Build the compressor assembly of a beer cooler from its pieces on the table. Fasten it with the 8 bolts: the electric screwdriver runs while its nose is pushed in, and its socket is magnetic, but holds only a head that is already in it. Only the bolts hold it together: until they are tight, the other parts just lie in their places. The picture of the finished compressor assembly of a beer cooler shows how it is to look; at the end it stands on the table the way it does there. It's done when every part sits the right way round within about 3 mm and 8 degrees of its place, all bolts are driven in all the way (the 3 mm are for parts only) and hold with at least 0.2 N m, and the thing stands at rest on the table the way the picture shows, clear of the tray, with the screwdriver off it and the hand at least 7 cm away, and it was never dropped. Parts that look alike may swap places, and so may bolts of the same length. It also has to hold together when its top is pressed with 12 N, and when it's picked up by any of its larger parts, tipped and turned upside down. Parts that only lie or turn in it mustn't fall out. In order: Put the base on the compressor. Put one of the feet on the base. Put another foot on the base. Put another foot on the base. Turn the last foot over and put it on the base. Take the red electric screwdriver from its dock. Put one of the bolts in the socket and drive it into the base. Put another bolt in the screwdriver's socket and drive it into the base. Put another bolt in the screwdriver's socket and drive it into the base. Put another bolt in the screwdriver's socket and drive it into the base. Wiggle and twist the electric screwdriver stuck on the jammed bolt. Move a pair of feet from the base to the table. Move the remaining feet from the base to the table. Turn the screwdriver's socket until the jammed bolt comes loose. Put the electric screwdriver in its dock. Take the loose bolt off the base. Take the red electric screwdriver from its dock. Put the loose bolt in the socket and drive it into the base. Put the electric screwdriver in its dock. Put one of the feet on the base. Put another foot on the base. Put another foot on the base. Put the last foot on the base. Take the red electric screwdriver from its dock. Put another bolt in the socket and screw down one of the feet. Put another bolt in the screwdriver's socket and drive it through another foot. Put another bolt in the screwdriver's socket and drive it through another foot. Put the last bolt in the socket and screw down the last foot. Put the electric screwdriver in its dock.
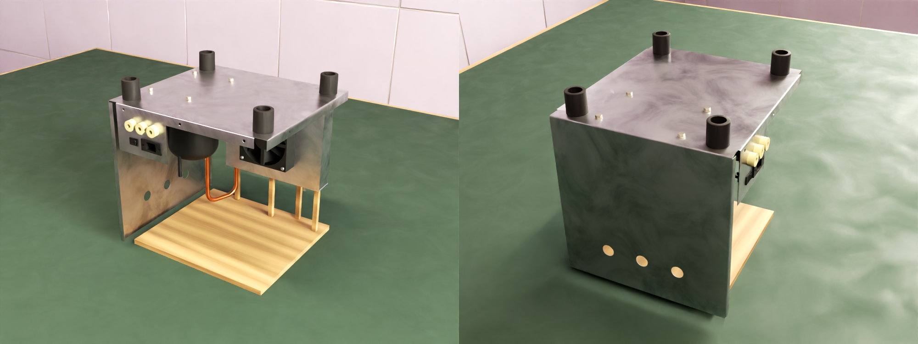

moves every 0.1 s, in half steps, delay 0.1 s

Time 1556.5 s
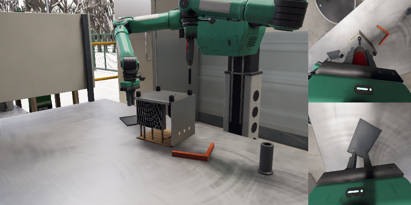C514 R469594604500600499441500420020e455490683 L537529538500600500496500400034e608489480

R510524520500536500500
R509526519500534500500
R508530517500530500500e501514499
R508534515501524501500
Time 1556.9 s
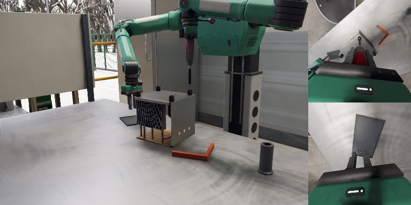C514 R470600608500600499422500437020e455494685 L537529538500600500496500400034e608489480

R507532510501518501500
R505530506500512500500
R504526504
R503518503
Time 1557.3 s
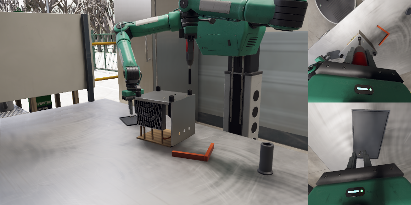C514 R471607610500600500417500445020e456497684 L537529538500600500496500400034e608489480

R504510502499500501500
R503504500
hold
hold
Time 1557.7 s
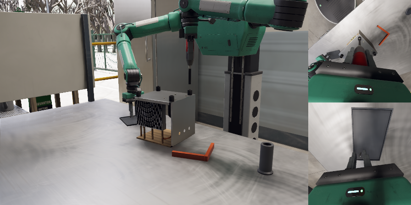C514 R471609610500600499417500445020e456499684 L537529538500600500496500400034e608489480

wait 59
R503498500500500500493
R500500500
R500502500
R501504499
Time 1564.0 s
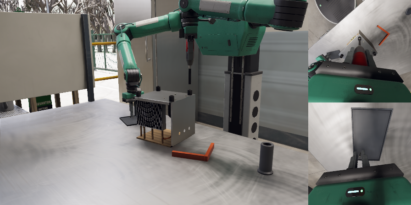C514 R471609610500600499417500445013e456499684 L537529538500600500496500400034e608489480

R501508499
R501510499
R500508500
R501504501
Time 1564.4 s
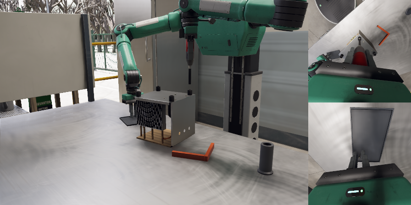C514 R471611609500600499417500445013e456500683 L537529538500600500496500400034e608489480

hold
R504500502500500500487
hold
hold
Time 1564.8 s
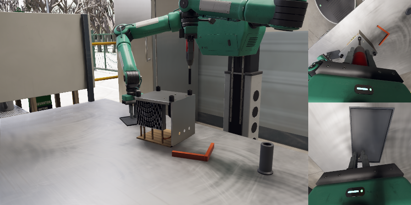C514 R471611610500600500417500445002e456500683 L537529538500600500496500400034e608489480

hold
R500498500
R500494500 L498496504
R501488501 L497496505
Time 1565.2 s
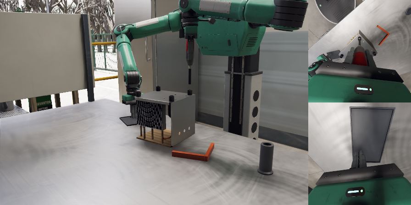C514 R471611610500600499417500445001e456500683 L537529539500600500496500400034e607489480

R504482502 L495496507
R503478500 L495496507
R501476499503502500500 L498496507
R503476497506504497500 L497496508
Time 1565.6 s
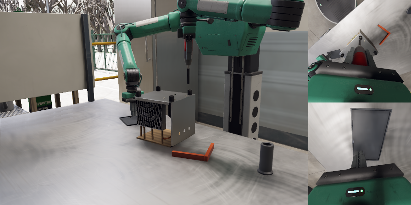C514 R471607610500600500416500445001e456498684 L536528540500600500496500400034e605489480

R507478496509510495500 L492494512
R510482496510516491500 L488494516
R512480495513520488500 L485494519
R513478494516524488500e495492467 L485494519
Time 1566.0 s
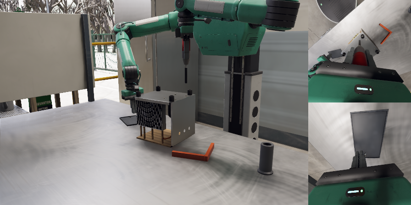C514 R472603609507599507411510455001e455497681 L533528543500600500496500400034e601488482

R515476492519528485500 L486494518
R516476491521528484500 L486494518
R516474491521528484500 L483492520
R516476491519528485500 L482492524
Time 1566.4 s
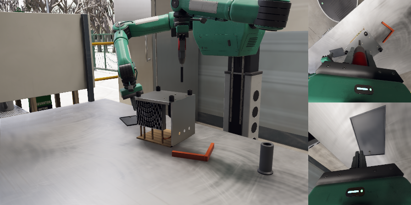C514 R475598607521596519406525477001e454496675 L529527547500600500496500400034e595488484

R516474491519528485500 L480492526
R516474491519528485500 L480492526
R515474489521528484500 L480492526
R515474489521528484500 L480492526
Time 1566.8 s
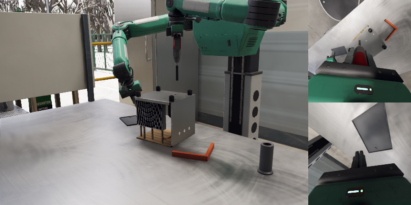C514 R478593605536589527407537502001e454497670 L524526552500600500496500400034e588487488

R515474489521528487500 L480492526
R515474489519528485500 L480492526e471490518
R515472489521528484500 L480492526e474474516
R515474489519528485500 L477492526e474464516
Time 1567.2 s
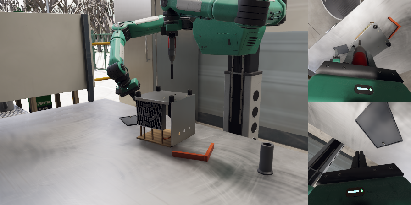C514 R481588602552580530415545527001e455497666 L519525558500600500496500400034e582484491

R518474490519528485500 L479492527
R515472487519528485500 L479490527
R516474485521528484500 L479492527
R516472485521528484500 L477492523
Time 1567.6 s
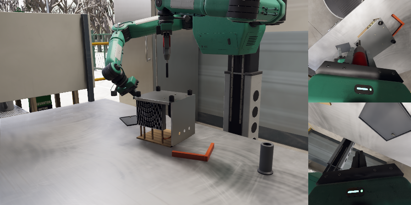C514 R484582599567568529429548551001e455498664 L513524564500600500496500400034e575481496

R516472485519528485500 L479492524
R516472485519528485500 L479492524
R515474487519528485500 L479492524
R515472487521530484500 L479492524
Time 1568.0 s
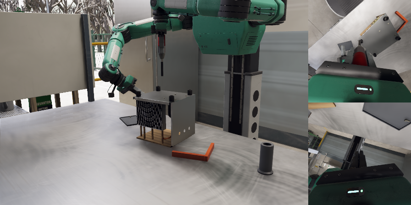C514 R486577596580556522447546571001e455500664 L508523569500600500496500400034e569480501

R514470485521530484500 L482494524
R515470484519528485500 L483494523
R515472484519528485500 L483494520
R515474484519528485500 L482492519
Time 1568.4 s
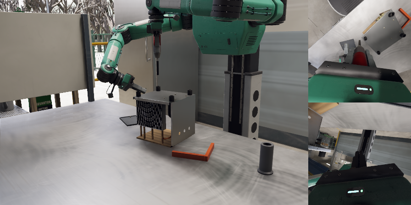C514 R489571593589544511470539587001e455501666 L503523574500600500496500400034e565479505

R512474484519528485500 L482494522
R512472484518528484500 L485494522
R511472482518528484500 L488494519
R511472482521528484500 L491494514
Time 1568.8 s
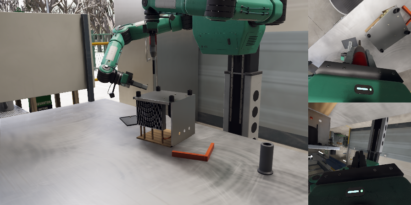C514 R491565589595533497493528596001e455501670 L499522578500600500496500400034e561478510

R512472484521528484500 L494498511
R512474484519530485500 L492498509
R510476481519528485500e498494518 L492496512
R510476481518526487500 L494496511e491498511
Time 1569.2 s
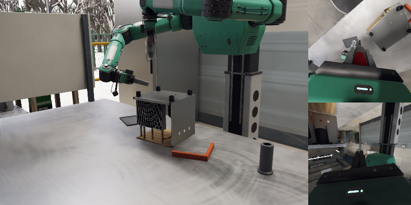C514 R493560585595523481516512598001e455501675 L496522581500600500496500400034e558479512

R509478484515522489500e499498514 L497498505
R508482488513518491500 L500498503e497498503
R507490493509512492500e501508510
R506490495504508496500 L501494501e499494501
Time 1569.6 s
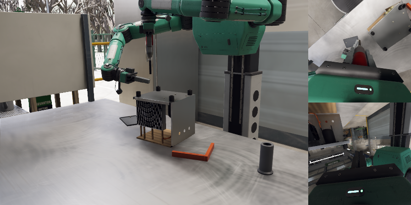C514 R494556582594519470530501595001e455499678 L495522582500600500496500400034e557478514

Re499508501 L503502503
R501494499 Le497496503
Re499508499
Le500494500
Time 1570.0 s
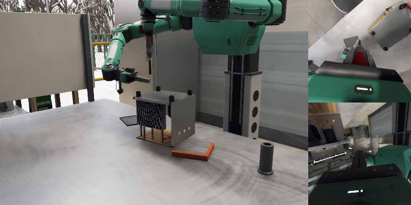C514 R494556582593518469531500595001e455499679 L495522582500600500496500400034e557478514

hold
hold
hold
L503496500
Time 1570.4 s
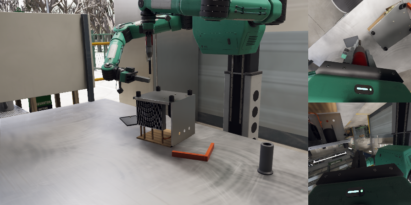C514 R494556582593518469531500595001e455499678 L495523582500600500496500400034e557478514

hold
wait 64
L503500500
L497508500
L494514503
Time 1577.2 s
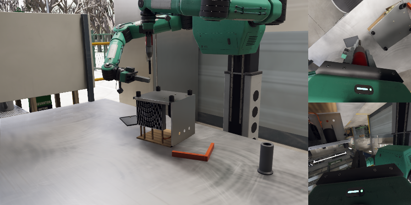C514 R494556582593518469531500595001e455499678 L495523582500600500496500400034e557479514

L497514503
L500508500500496500500
L501504499501480501500
R504496499 L503502497501468501500
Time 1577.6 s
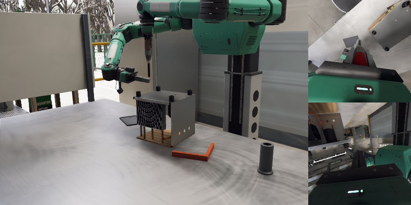C514 R494557582593518469531500595001e455499678 L493526582501600500499500400034e557480515

L506502497500462500500
L507502499500462500500
L507502502499462501500
L505502503500460500500
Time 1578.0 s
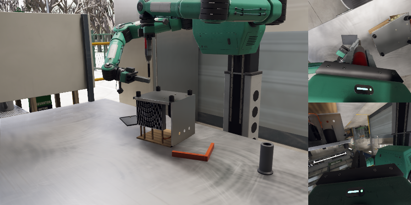C514 R494557582593519469531500595001e455499678 L494526582500600501526501404034e557480514

L503502503500460500500
L500502503500462500500
L500500500500462500500
L500500497500460500500
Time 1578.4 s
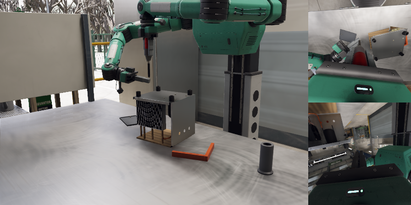C514 R494557582593519469531500595001e455499678 L493527583500600500553500415034e557480515

L503500495500460500500
L506502495500462500500
L507502499500462500500
L507500502500462500500
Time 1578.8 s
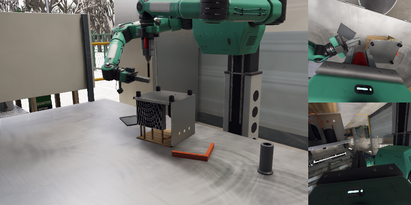C514 R494557582593519469531500595001e455499678 L493526582500600501575500434034e557480514

L505500503500462500500
L503502503500462500500
L501502501500460500500
L503502500500460500500
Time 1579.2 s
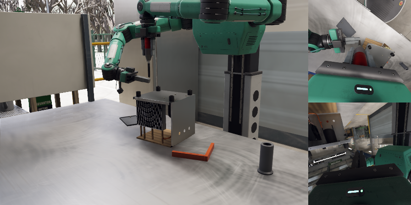C514 R494557582593519469531500595001e455499678 L493526582500600500591500458034e557480515

L503502500500462500500
L503502500500462500500
L503502500500460500500
L503502500500462503500
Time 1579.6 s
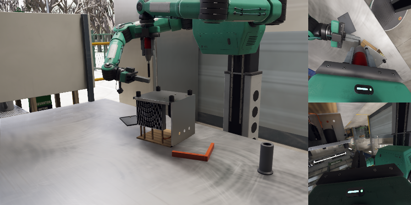C514 R494557582593519469531500595002e455499678 L493526582501600500599499486034e557480515

L503502500500462503500
L504502499500468500500
L504502499500488500500
L504502499500510500500
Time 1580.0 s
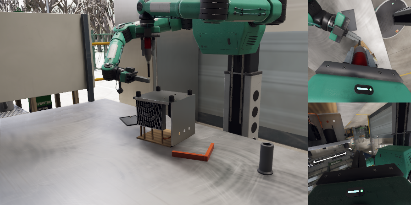C514 R494557582593519469531500595001e455499678 L493527582500600500599500510034e557480515

L503502500500526500500
L503502500500530500500
L504500499500520500500
hold
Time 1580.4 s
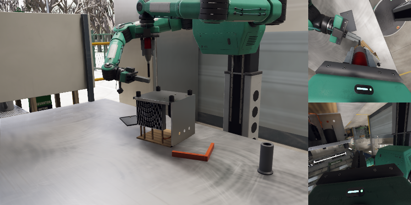C514 R494557582593519469531500595001e455499678 L493527582500600501600500494034e557480515

L504500499
hold
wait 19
L504498499
L504496499499502501500
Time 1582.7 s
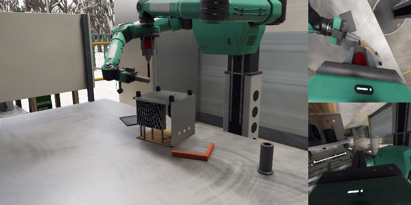C514 R494557582593519469531500595001e455499678 L493526582500600501600500492034e557480514

L504498499499516501500
L503502497500532500500
L504502496500538500500
L507500496499538501500
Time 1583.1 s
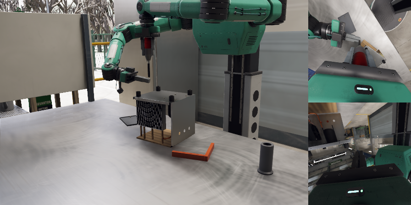C514 R494557582593519469532500595001e455499678 L493526582501600501596500473034e557480514

L508500500499538501500
L505500503499538501500
L501498504499538501500
L498498504500538500500
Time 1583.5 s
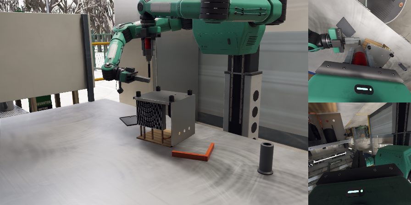C514 R494556582593518469531500595001e455499678 L494527582500600500583500444034e557480514

L499498501500538500500
L499496499501538501500
L502496496501538501500
L504498496500538503500
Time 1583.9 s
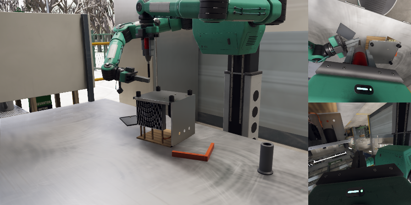C514 R494556582593518469532500595001e455499678 L493527582502600500566499425034e557480515

L504498499500538503500
L504496502500538503500
L504496502500540503500
L503498503500540503500
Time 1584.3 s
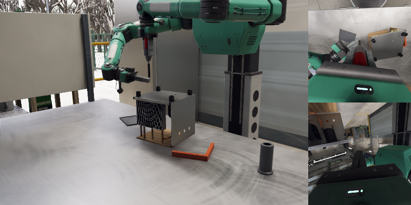C514 R494556582593518469531500595001e455499678 L494527582500600500542500409034e557479514

L501498501501538501500
L501498499501538501500
L501496499501538501500
L503496500501538501500
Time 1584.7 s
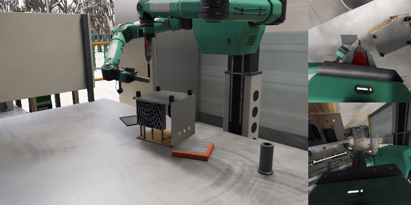C514 R494556582593518469531500595001e455499678 L494527582501600500514500401034e557480514

L503496500500538503500
L503496500500538503500
L503498500501536501500
L503498500501534501500
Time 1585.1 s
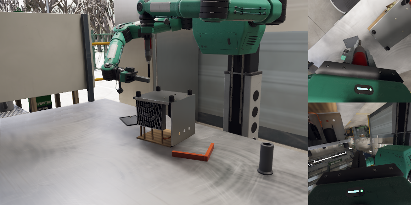C514 R494556582593518469531500595001e455499678 L494527582501600500486500401034e557479514

L503498500500516503500e499510501
L503498500500494503500
L503498500501476501500
L503496500500468500500
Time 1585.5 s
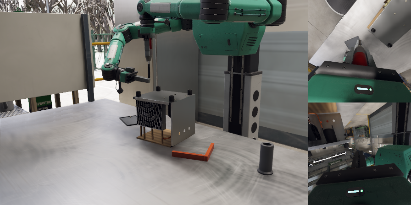C514 R494556582593518469531500595001e455499679 L494527582500600500486500401034e557480514

L503496500500478500500
L503494500
hold
L503494500500500503500
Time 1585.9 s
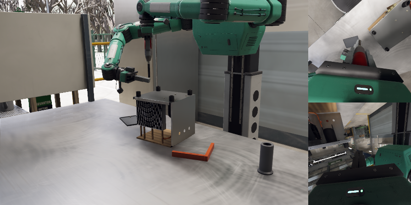C514 R494556582593518469531500595001e455499679 L494527582501600500496500400034e557480514

hold
hold
hold
hold
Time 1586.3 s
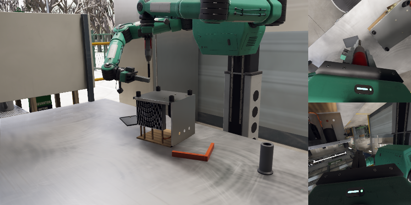C514 R494556582593518469531500595001e455499679 L494527582500600500496500400034e557480514

hold
hold
hold
hold
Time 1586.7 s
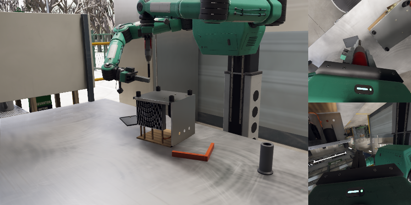C514 R494556582593518469531500595001e455499679 L494527582500600500496500400034e557480514

hold
hold
hold
hold
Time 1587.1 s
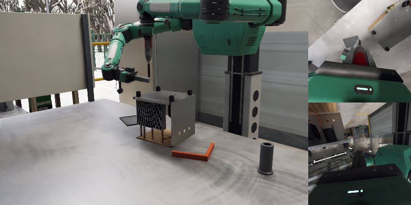C514 R494556582593518469531500595001e455499679 L494527582500600500496500400034e557480514

hold
hold
hold
hold
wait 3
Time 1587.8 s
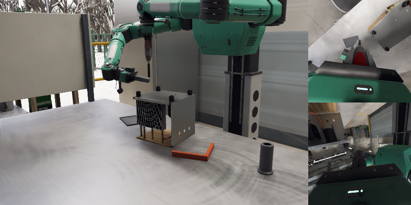C514 R494556582593518469531500595001e455499679 L494527582500600500496500400034e557480514

hold
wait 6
L503498500
L503500500
L503502500
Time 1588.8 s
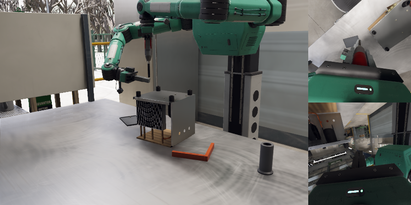C514 R494557582593518469531500595001e455499679 L494527582500600500496500400034e557480514

hold
R504496499500500500514
hold
L503498500
